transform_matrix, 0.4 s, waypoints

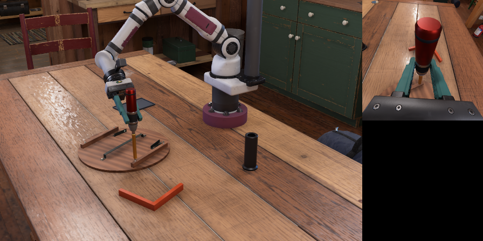R 450 157 933, 4 85 -53, 100 -5 0, 30. Camera 964 1347 1509, -45 -79 -41, -86 50 -2
matrix: 0.026 0.999 0.039 0.450 0.530 -0.047 0.846 0.157 0.847 -0.001 -0.531 0.933; gripper: 0.030

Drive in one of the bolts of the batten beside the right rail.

matrix: 0.029 0.999 0.046 0.451 0.529 -0.055 0.847 0.157 0.848 0.000 -0.530 0.928; gripper: 0.000
